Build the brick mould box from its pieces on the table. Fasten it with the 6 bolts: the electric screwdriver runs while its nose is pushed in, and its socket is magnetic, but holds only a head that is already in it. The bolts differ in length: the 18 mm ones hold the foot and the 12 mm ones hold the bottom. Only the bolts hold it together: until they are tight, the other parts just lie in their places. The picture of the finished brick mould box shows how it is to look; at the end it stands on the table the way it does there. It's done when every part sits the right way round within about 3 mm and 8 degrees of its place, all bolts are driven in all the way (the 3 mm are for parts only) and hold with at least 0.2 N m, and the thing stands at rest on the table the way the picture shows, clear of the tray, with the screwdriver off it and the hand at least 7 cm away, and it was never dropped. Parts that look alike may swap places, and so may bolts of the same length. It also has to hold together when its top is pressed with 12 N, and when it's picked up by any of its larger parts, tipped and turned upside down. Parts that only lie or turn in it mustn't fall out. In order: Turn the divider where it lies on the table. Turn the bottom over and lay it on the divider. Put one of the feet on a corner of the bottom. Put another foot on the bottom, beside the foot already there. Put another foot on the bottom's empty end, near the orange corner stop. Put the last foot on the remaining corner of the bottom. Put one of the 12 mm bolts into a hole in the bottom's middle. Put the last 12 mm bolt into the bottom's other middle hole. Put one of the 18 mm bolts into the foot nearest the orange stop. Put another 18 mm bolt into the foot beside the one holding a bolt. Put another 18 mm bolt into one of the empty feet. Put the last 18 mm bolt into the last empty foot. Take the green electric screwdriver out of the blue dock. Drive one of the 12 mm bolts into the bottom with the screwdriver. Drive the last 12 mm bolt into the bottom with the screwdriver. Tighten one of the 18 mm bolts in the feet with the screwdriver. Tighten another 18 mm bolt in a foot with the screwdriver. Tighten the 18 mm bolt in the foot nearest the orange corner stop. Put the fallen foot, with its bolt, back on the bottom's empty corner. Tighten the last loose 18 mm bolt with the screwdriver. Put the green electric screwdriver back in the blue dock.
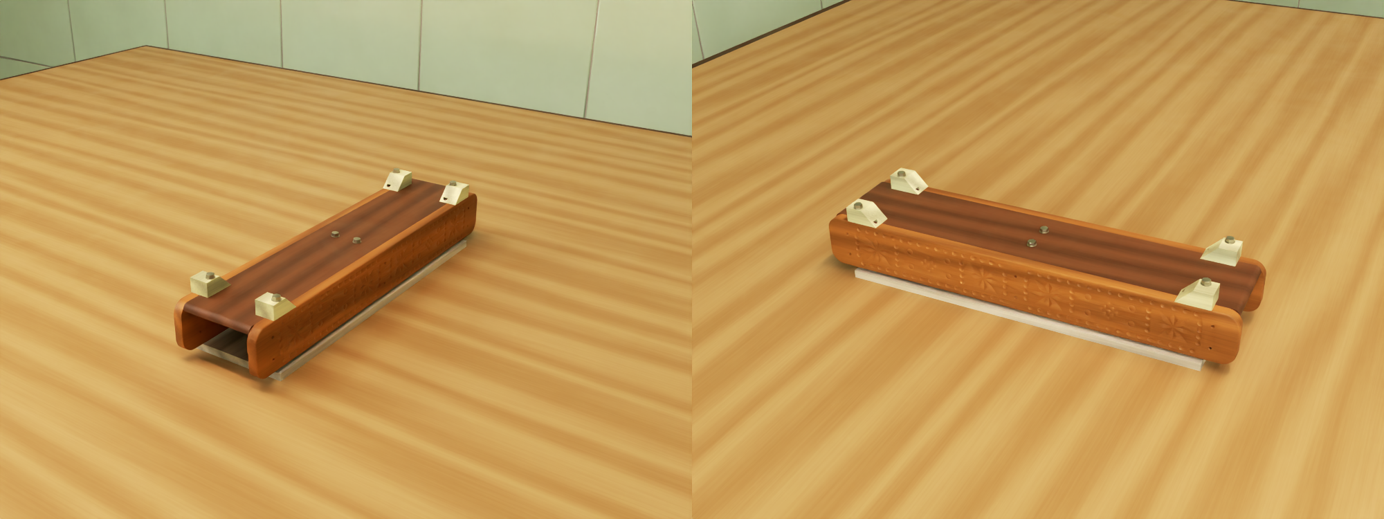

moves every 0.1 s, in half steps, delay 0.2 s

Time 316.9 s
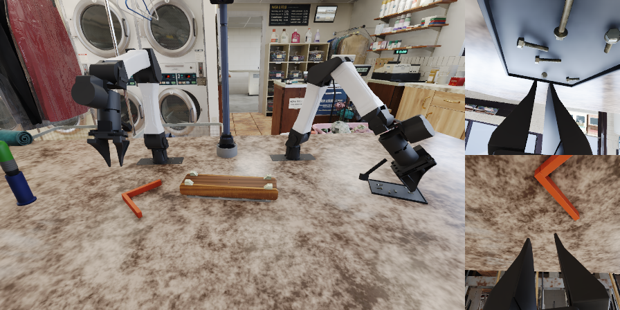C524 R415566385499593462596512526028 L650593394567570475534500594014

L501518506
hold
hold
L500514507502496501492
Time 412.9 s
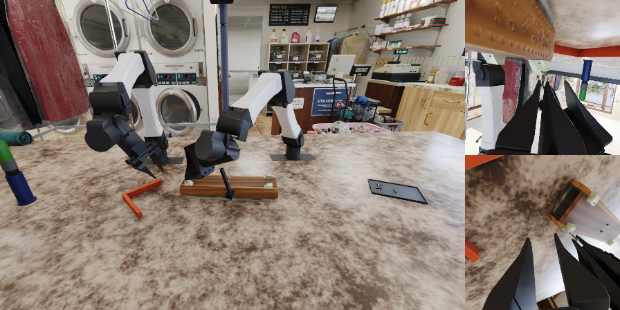C524 R444578392554584505562457566028 L464578393417539540454494411006

R496494499499500502500 L500524510505500496500
L498522503
hold
R495494497
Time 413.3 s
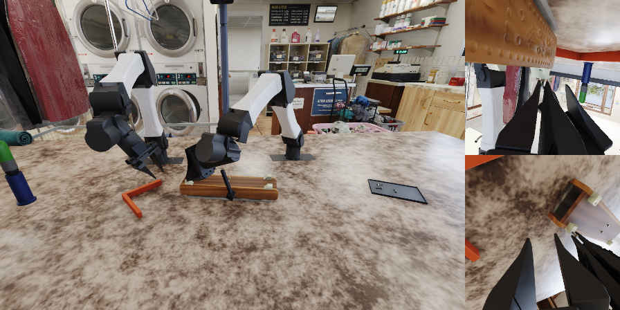C524 R444578392554584505562457566028 L465580393418539541454496411006

L501518506505500496500
hold
hold
hold
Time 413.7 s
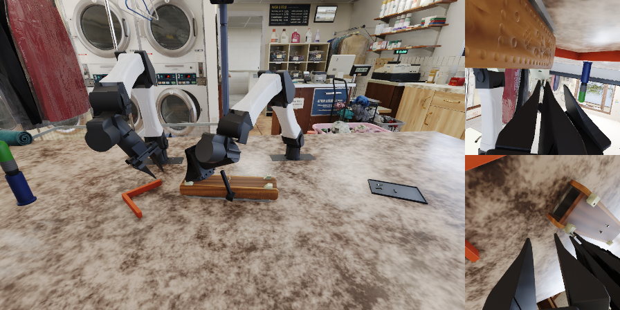C524 R444578392554584505562457566028 L465580393417539541454495411006

hold
hold
hold
hold
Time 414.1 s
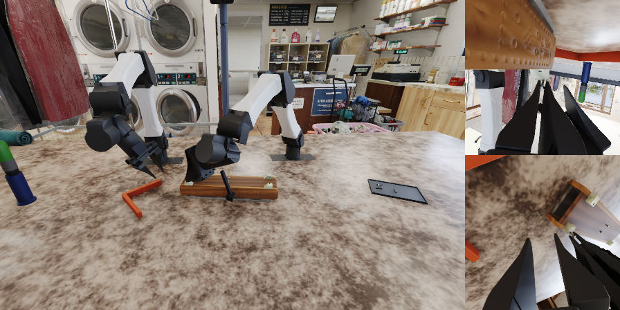C524 R444578392554584505562457566028 L465580393417539541454495411006

hold
hold
hold
hold
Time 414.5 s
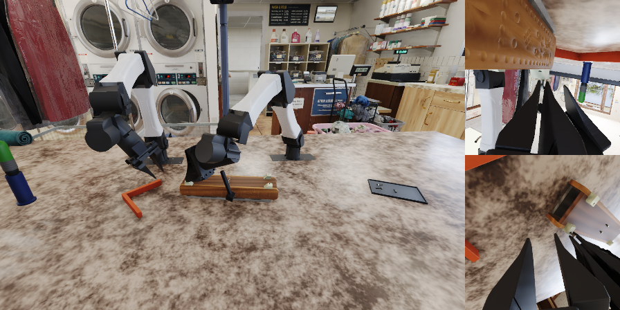C524 R444578392554584505562457566028 L465580393417539541454495411006

hold
hold
hold
hold
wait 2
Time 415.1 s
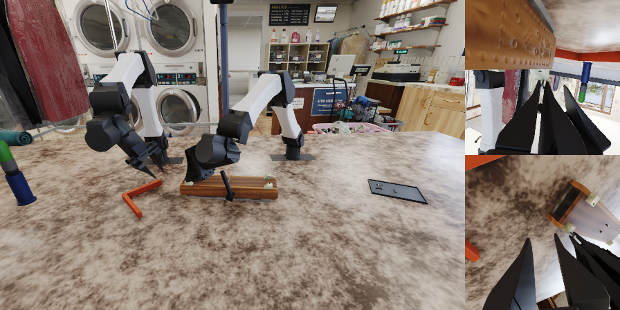C524 R444578392554584505562457566028 L465580393417539541454495411006

hold
hold
hold
hold
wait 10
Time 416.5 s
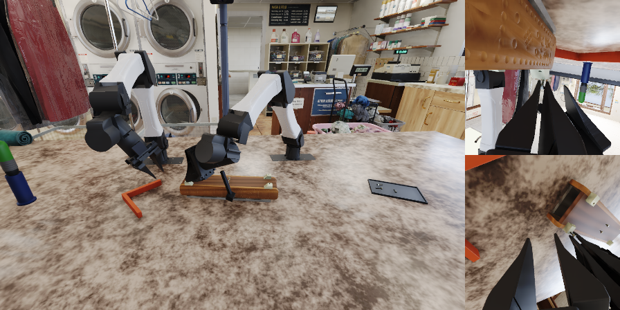C524 R444578392554584505562457566028 L465580393417539541454495411006

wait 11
L500514503
L500510500503500500500
L498506499502502501508
hold
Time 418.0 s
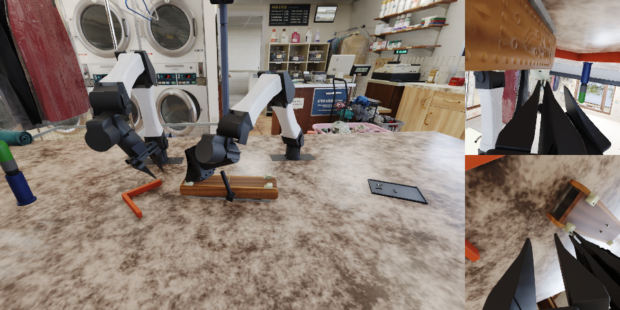C524 R444578392554584505562457566028 L465580393417539540454495411006

hold
hold
L497500498
L496482499498500503500
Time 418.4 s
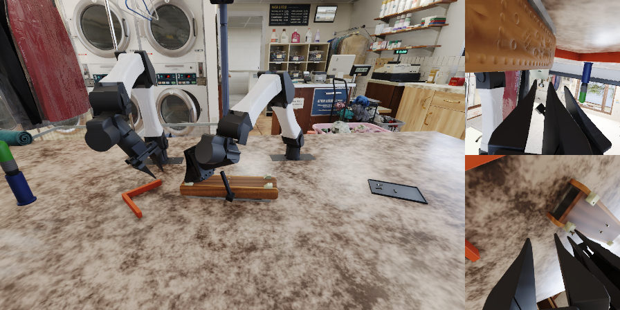C524 R444578392554584505562457566028 L465580393417539541454495411014

L497466500497500505500
L498456499497500505500
L505450496496498502500
L525446481498490496500
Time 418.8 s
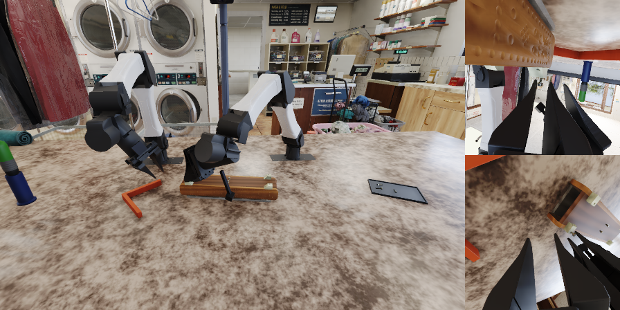C524 R444578392554584505562457566028 L464579393417539541454495411014

L550452467499482487500
L582474450502472480500
L604496446504466473500
L615508451506464470500
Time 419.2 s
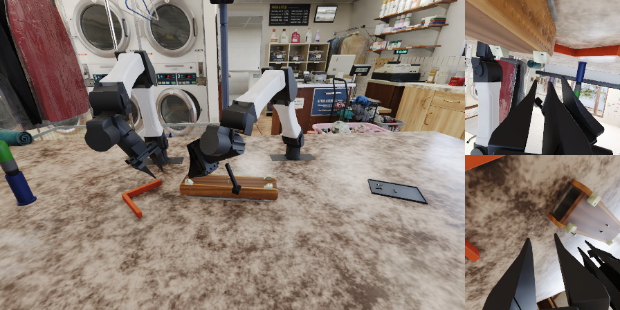C524 R444578392554584505562457566028 L473574388417545534462500407014

L620514461509466470500
L619516469509466470500
L622514473509466472500
L627514472509466472500
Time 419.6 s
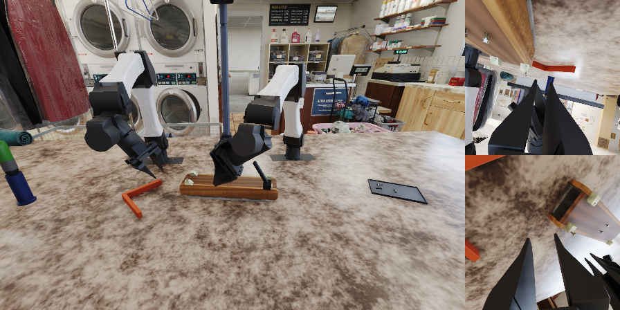C524 R444578392554584505562457566028 L494578379421559518484509402014

L627512472509468472500
L625516478511468471500
L621518487511468471500
L623514488509468472500
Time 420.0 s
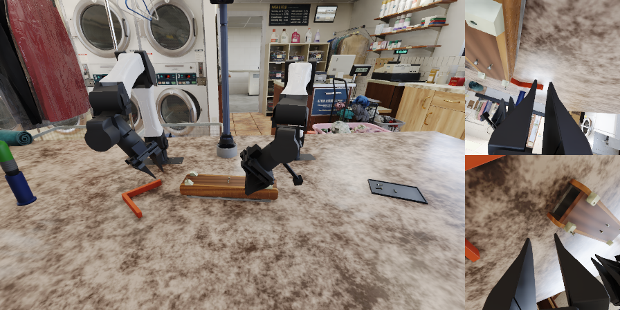C524 R444578392554584505562457566028 L517582373430571507507516402014

L623512491509468472500
L624512494512468472500
L623514498514468473500
L624516504517468473500
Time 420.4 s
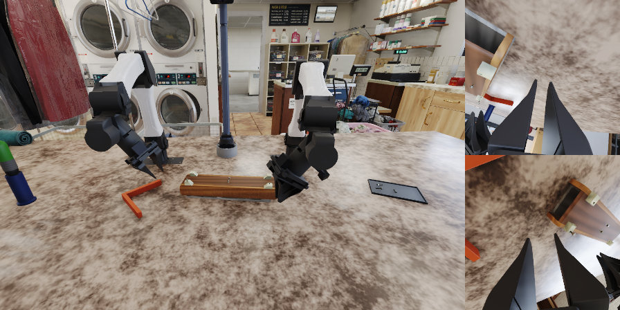C524 R444578392554584505562457566028 L539587371444583500529519406014

L626516508517468473500
L626514512516468474500
L628512519516468474500
L629510522517470473500
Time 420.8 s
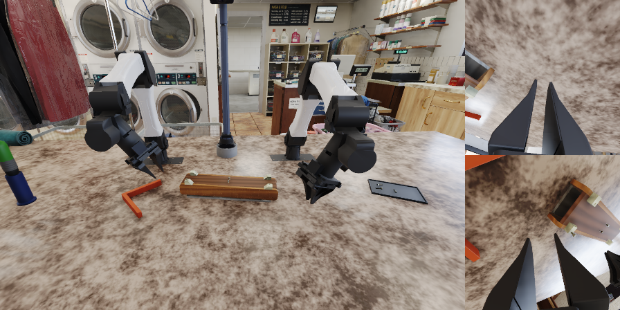C524 R444578392554584505562457566028 L559588372457590498548521415014

L626510522518470474500
L622508521517470475500
L622508524517470475500
L620504530517470475500
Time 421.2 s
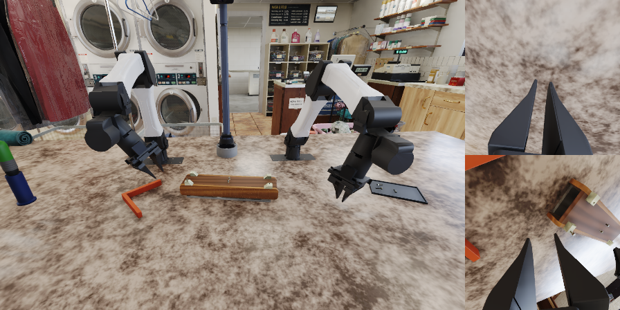C524 R444578392554584505562457566028 L586590376475597500568518429014

L619502536518470474500
L620500542520470475500
L618502544519470477500
L614504546519472477500
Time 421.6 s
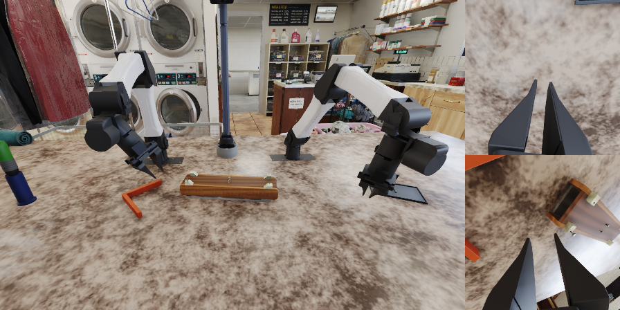C524 R444578392554584505562457566028 L606590381489599506581512443014

L608506548519472479500
L591506544518476481500
L574508537514480483500
L558512526509484487500
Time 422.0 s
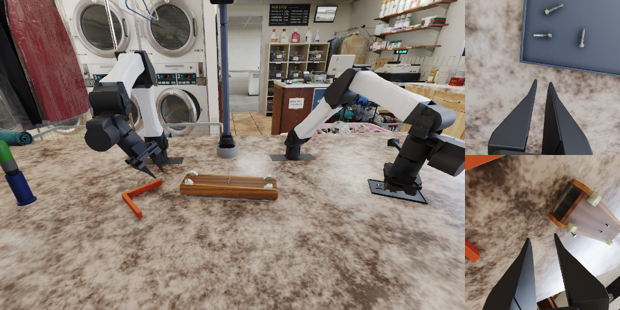C524 R444578392554584505562457566028 L626590389502599516591505459014

L542514517507488490500
L529518515507490493500
L519520515508492496500
L512518511
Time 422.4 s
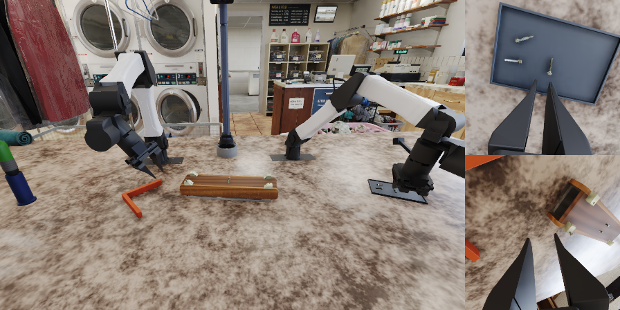C524 R444577392554584505562457566028 L636592394508597523594500467014

L510516507502496497500
hold
hold
hold
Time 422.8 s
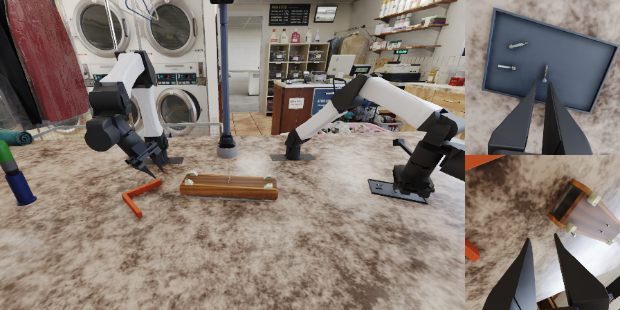C524 R444577392554584505562457566028 L637593395509597523595499469014

hold
hold
hold
hold
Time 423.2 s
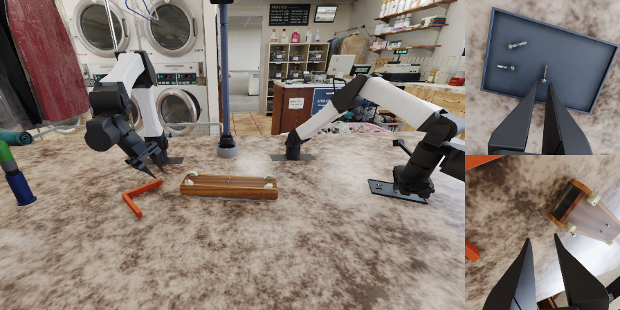C524 R444577392554584505562457566028 L637593395509597524595499469014

hold
hold
hold
hold
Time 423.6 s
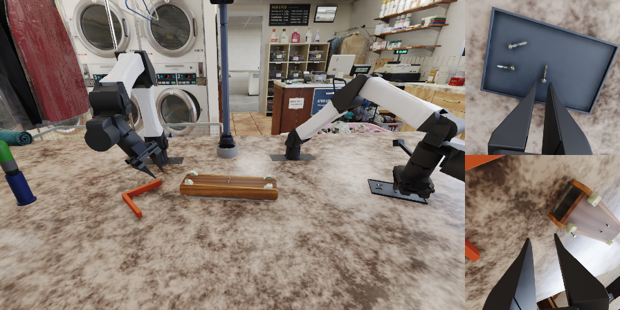C524 R444577392554584505562457566028 L637593395509597524595499469014

hold
hold
hold
hold
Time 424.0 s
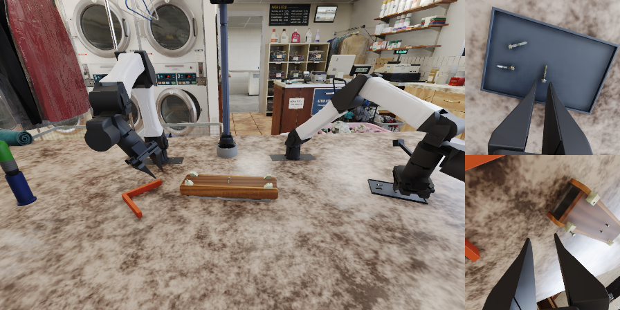C524 R444577392554584505562457566028 L637593395509597524595499469014

hold
hold
hold
hold
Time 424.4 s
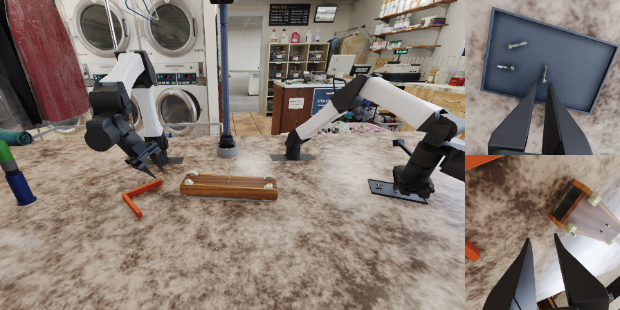C524 R444577392554584505562457566028 L637593395509597524595499469014

hold
hold
hold
hold
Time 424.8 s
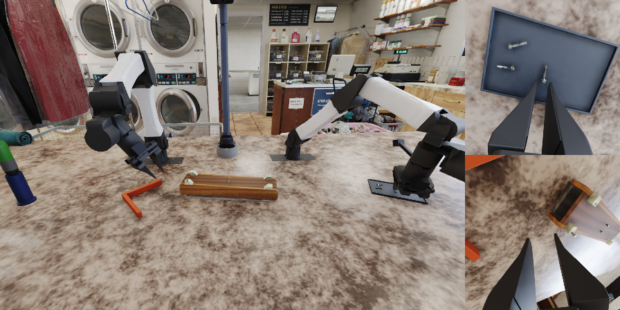C524 R444577392554584505562457566028 L637593395509597524595499469014

hold
hold
hold
hold
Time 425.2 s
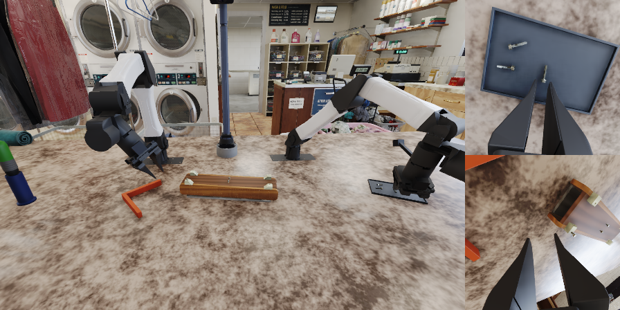C524 R444577392554584505562457566028 L637593395509597524595499469014

hold
hold
hold
hold
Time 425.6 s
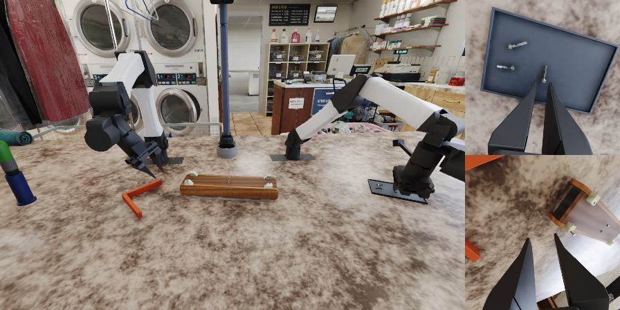C524 R444577392554584505562457566028 L637593395509597524595499469014

hold
hold
hold
hold
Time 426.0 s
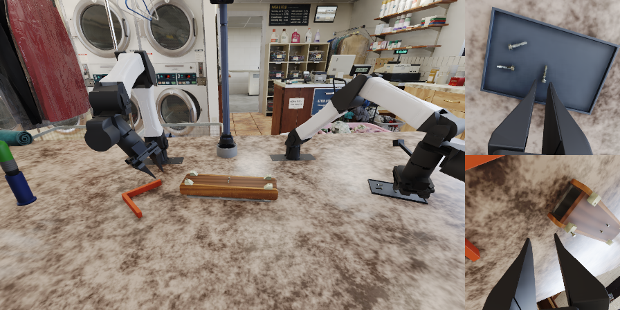C524 R444577392554584505562457566028 L637593395509597524595499469014

hold
hold
hold
hold
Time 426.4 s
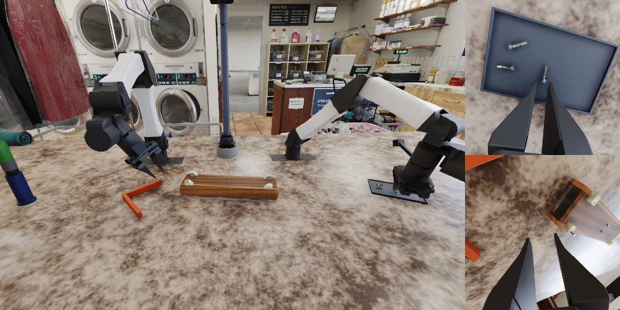C524 R444577392554584505562457566028 L637593395509597524595499469014

hold
hold
hold
hold
